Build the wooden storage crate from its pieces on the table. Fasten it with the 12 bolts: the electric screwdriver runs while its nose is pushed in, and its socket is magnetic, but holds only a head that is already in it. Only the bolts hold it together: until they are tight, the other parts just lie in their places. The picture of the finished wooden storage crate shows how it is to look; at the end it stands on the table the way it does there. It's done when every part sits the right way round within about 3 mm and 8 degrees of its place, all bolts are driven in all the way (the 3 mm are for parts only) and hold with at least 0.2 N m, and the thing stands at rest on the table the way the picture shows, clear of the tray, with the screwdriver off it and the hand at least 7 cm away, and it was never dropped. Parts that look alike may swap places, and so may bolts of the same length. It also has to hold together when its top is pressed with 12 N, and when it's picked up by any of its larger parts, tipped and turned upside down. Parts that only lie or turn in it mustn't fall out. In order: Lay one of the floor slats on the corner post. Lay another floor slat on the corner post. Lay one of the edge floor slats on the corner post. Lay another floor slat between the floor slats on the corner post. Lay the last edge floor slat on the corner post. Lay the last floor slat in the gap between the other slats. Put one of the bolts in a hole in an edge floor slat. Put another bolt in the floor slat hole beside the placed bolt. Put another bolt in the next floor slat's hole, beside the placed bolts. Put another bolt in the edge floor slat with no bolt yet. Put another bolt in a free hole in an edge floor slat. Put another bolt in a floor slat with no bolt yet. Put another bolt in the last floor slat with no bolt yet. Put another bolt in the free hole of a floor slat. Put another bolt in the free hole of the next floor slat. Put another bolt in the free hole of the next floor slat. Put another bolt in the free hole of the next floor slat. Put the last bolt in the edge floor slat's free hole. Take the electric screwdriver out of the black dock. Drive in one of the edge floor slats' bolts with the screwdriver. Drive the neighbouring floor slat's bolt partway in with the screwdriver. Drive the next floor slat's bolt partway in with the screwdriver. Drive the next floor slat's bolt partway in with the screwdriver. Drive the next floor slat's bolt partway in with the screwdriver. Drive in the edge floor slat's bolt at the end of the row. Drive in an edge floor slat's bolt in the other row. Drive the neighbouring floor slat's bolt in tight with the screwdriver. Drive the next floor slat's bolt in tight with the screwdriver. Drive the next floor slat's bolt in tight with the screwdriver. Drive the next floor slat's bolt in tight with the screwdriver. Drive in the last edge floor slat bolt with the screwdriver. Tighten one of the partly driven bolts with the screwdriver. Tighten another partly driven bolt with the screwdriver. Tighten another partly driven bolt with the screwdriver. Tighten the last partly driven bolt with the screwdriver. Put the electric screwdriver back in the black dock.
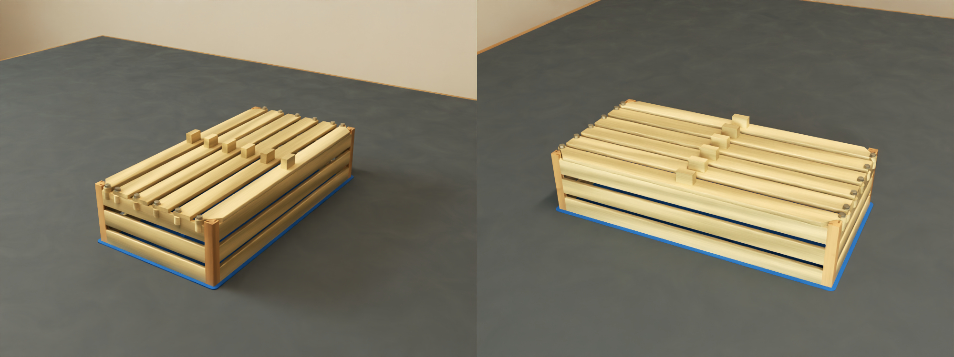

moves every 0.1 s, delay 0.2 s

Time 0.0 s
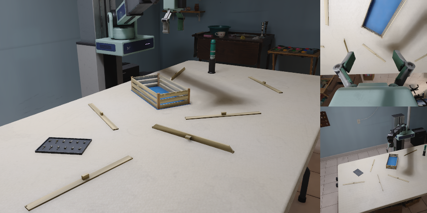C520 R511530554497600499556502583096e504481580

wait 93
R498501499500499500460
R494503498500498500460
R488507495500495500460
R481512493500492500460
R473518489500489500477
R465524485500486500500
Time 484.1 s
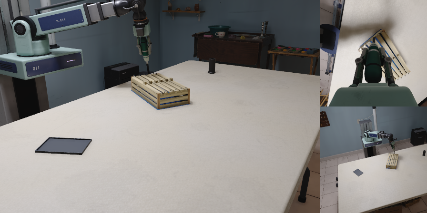C520 R476560617514595528598491484030e446512607

R494500492506501495500
R500494500498501501500
R504489506493500504500
R504488508491500506500
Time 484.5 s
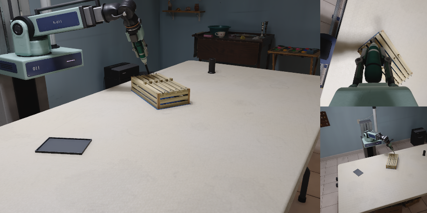C520 R473561613522590538597484482030e440514600

R503489509490500506500
R501491509489500506500
R500492510488500506500
R498494510487500507500
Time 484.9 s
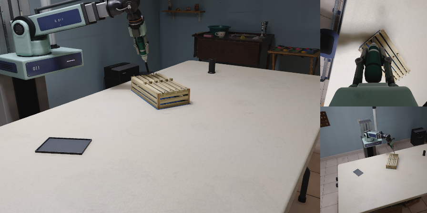C520 R474557616515595527598489484030e444509607

R498495510487500507500
R497496509489500506500
R498497508490500506500
R498499507492500505500
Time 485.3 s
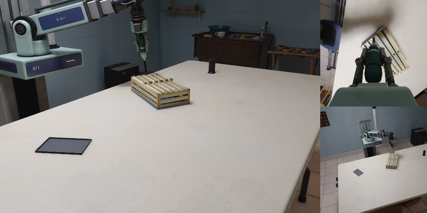C520 R474555620507599513599495485030e448506616

R499499506493500504500
R499500505494501503500
R500501504496501502500
R500502502
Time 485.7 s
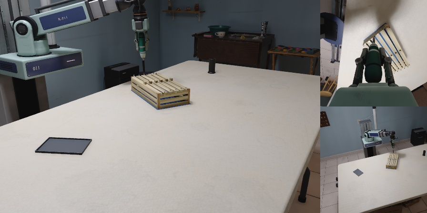C520 R474555622502600504599499485030e450505622

R500503501499500501500
R500502500
R500502500
hold
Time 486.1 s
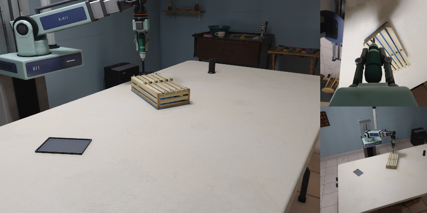C520 R474556623501600501599500484030e451506623

R500501500
hold
hold
hold
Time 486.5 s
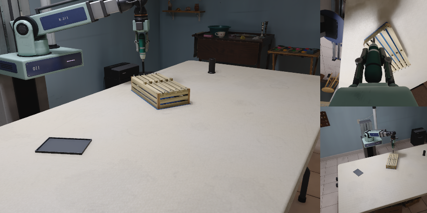C520 R474557623500600501599500484030e451507623

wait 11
R501501500
R501503500
R501504500
R500504500
R500505499
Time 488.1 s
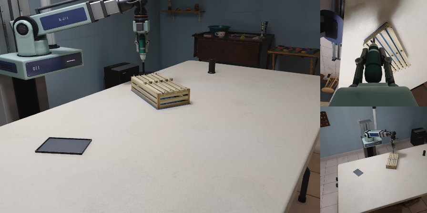C520 R474557623501600501599500484030e452507623

R500505499
hold
R500503500
R499501500
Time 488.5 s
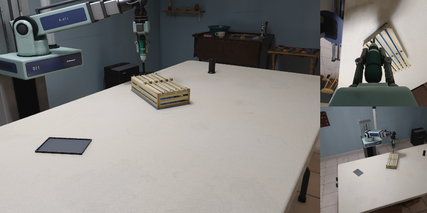C520 R474558623501600502599499484030e452508623

R499499500
hold
hold
hold
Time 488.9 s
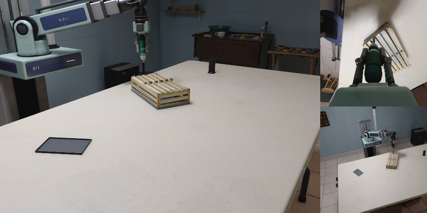C520 R474558623500600501599500484030e452508623

hold
hold
hold
hold
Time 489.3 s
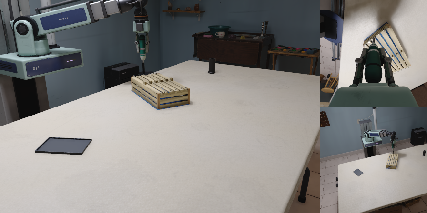C520 R474558623501600501599500484030e452508623

R500500499501500501500
R502501498
R502501497502500502500
R502501496502500502500
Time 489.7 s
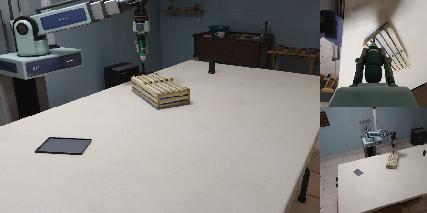C520 R474558623500600502599500484030e452508623

R502502497502500502500
R501503498
R500504499
R499504500
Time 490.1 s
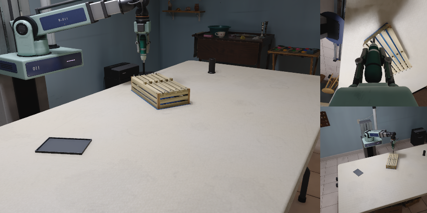C520 R475558622498600505599503484030e454508621

R499505500
R499505500
hold
R499504499
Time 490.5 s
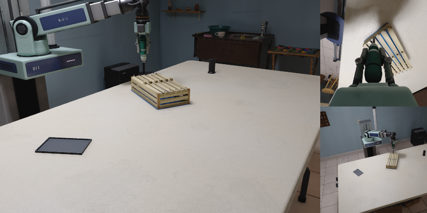C520 R475559622498600505599502484030e454508621

hold
hold
hold
hold
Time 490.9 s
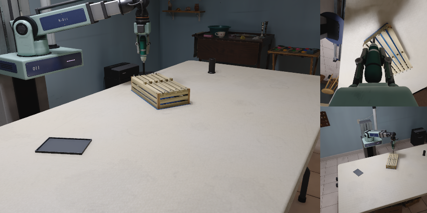C520 R475559622499600505599502484030e454509621

hold
hold
hold
R500504500
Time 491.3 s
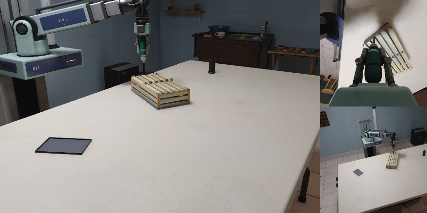C520 R475559622498600505599502484030e454509621

hold
hold
hold
hold
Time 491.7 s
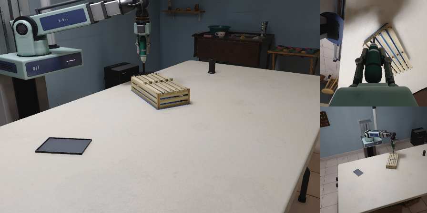C520 R475559622498600505599503484030e454509621

hold
hold
hold
hold
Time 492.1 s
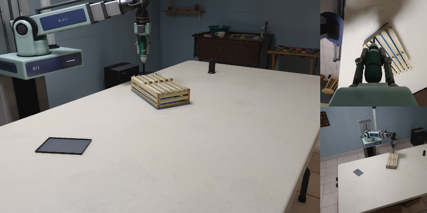C520 R475559622498600505599503484030e454509621

hold
hold
R500500500
R500498500
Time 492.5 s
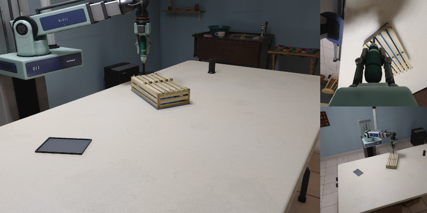C520 R475559622498600505599503484030e454509621

hold
hold
hold
hold
